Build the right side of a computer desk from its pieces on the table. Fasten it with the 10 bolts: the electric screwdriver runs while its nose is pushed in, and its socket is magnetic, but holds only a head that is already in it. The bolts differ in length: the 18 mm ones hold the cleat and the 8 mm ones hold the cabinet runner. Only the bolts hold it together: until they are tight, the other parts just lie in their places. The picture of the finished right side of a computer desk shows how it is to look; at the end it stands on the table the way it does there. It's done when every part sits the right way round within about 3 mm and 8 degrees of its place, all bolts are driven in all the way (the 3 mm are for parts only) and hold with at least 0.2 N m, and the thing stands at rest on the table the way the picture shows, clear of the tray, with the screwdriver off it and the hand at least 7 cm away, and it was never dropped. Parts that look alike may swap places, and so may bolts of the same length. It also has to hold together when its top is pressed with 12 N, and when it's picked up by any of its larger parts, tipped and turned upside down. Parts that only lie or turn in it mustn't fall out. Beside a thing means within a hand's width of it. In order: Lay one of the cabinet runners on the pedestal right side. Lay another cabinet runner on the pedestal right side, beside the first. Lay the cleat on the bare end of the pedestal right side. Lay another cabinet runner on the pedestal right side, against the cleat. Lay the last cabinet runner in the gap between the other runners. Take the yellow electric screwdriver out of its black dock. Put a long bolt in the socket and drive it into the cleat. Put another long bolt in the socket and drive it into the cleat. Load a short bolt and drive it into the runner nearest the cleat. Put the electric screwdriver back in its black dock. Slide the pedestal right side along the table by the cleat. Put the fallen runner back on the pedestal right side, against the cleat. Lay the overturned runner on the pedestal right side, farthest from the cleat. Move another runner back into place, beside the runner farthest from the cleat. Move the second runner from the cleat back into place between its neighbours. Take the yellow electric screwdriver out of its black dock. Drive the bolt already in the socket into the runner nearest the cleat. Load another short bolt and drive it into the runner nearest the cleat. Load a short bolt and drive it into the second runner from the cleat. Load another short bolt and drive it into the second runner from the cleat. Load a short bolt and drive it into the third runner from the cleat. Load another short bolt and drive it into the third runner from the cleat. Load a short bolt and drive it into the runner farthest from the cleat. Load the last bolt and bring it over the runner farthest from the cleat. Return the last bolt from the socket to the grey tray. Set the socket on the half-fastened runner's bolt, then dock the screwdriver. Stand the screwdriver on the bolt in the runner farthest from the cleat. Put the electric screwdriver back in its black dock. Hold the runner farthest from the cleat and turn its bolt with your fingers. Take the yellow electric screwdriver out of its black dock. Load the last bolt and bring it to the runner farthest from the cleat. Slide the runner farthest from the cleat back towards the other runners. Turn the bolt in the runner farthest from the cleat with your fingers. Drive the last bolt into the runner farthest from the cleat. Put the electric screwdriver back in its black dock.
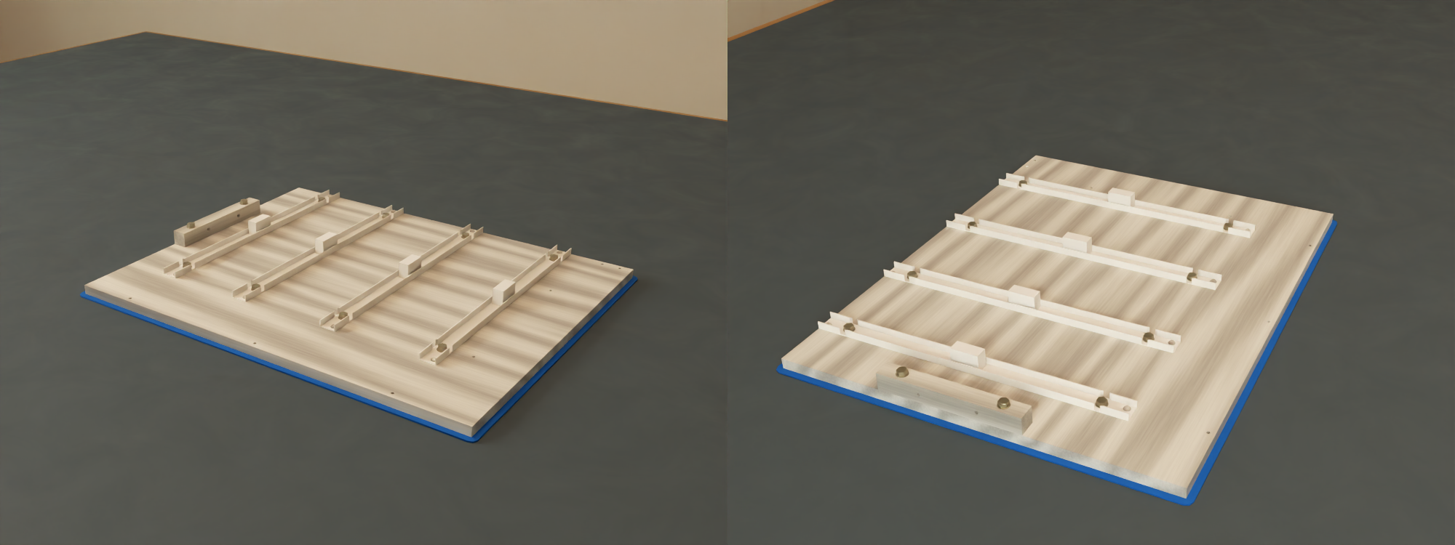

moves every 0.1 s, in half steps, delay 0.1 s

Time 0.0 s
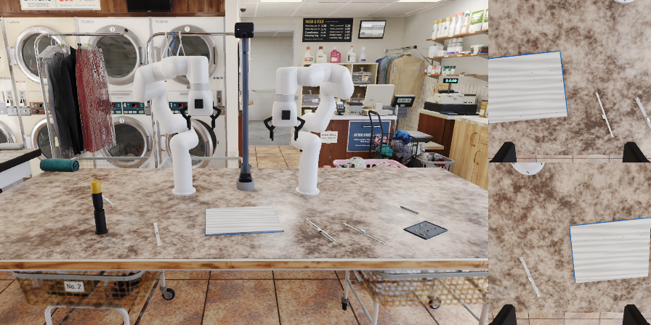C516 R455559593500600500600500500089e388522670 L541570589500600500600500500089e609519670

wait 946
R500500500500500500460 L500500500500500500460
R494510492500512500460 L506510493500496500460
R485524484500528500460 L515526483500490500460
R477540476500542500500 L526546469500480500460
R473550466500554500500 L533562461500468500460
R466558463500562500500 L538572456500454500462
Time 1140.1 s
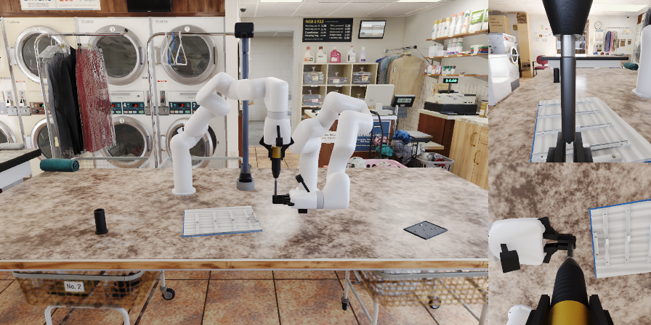C516 R532582566502599514400501500036e468539640 L532628567400500503503500600006e608536617

hold
hold
hold
hold
hold
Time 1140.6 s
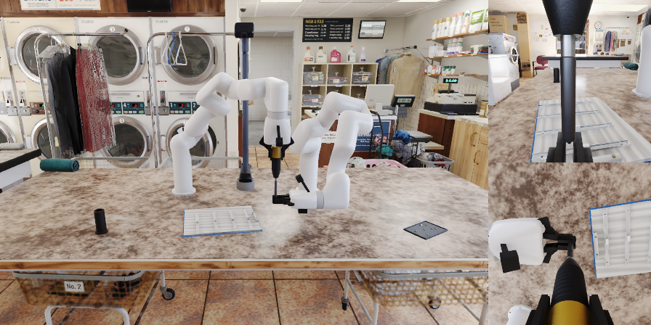C516 R532582566502599514400501500036e468539640 L532628567400500503503500600006e608536617

hold
hold
hold
hold
hold
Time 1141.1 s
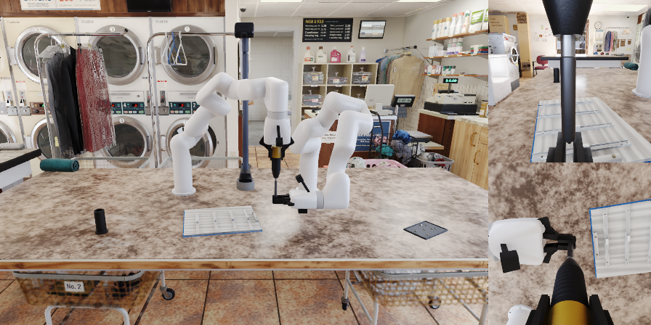C516 R532582566502599514400501500036e468539640 L532628567400500503503500600006e608536617

hold
hold
hold
hold
hold
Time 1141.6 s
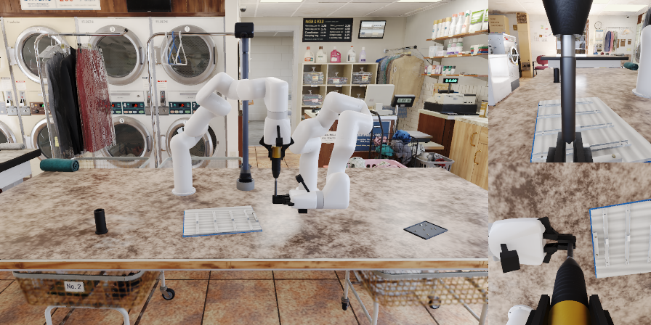C516 R532582566502599514400501500036e468539640 L532628567400500503503500600006e608536617

hold
hold
L500500500500500500494
hold
hold
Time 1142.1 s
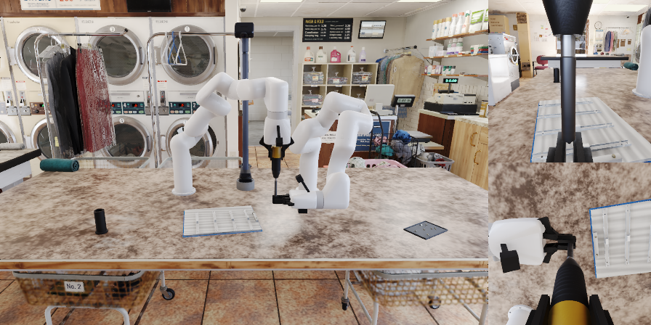C516 R532582566502599514400501500036e468539640 L532628567400500503503500600006e608536617

hold
hold
hold
L498498500
hold
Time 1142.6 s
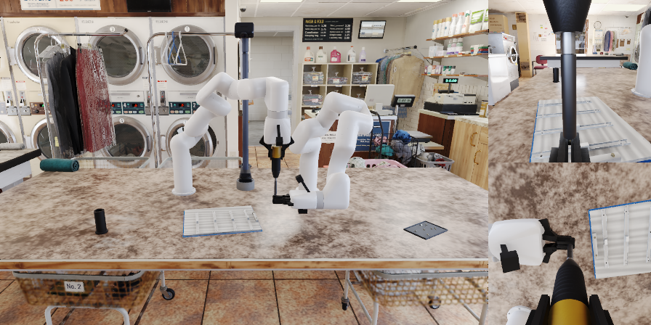C516 R531581566501599514400501500036e469539640 L532628567400500504504500600001e608536617

hold
hold
hold
hold
hold
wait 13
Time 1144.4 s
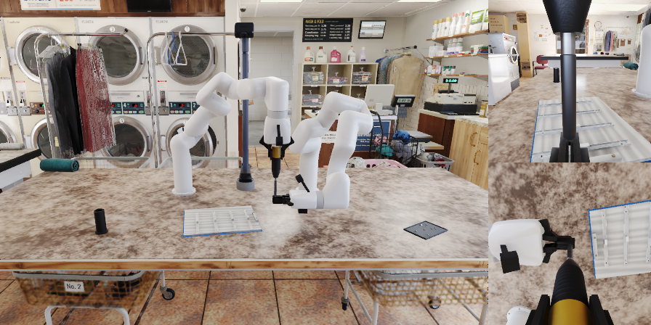C516 R532581566501599513400501500036e469539640 L532628567400500503503500600001e608536617

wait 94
L500498500500500500514
L500498500500500500508
hold
hold
hold
R500498498498500500500
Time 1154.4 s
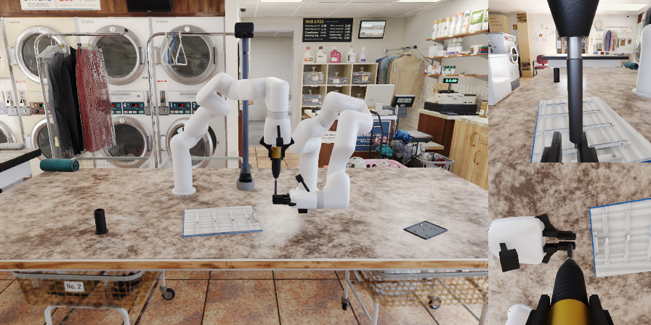C516 R532582566501599515400501500036e469539639 L532628567400501503503500600014e608536617

hold
hold
hold
L500500500
hold
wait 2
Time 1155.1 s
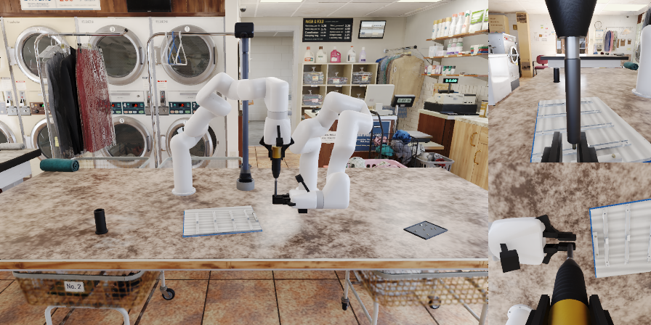C516 R532582566501599515400501500036e469539639 L532628567400500503503500600014e608536617

hold
hold
hold
hold
hold
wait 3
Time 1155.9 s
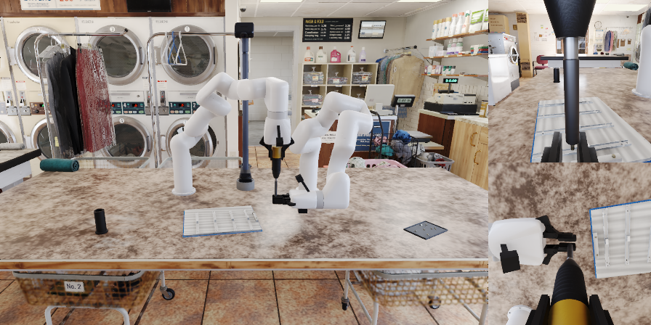C516 R532582566501599514400501500036e469539640 L532628567400500503503500600014e608536617

hold
hold
hold
hold
hold
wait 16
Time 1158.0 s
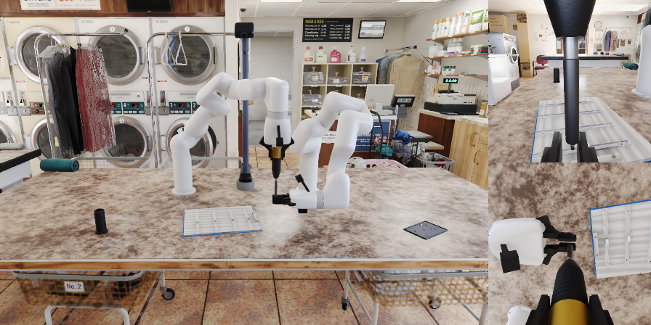C516 R532582566501599514400501500036e469539640 L532628567400500503503500600014e608536617

hold
hold
hold
hold
hold
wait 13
